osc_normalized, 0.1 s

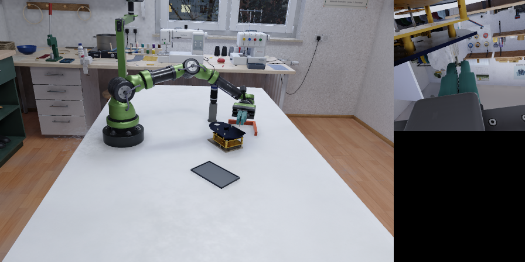R 478 -49 113, -32 -94 -10, 95 -32 0, 6. Camera 222 -1189 571, 7 91 -41, 100 -5 4

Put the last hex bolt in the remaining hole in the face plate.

[0.001, 0.003, -0.025, 0.001, 0.002, 0.004, 1.00]
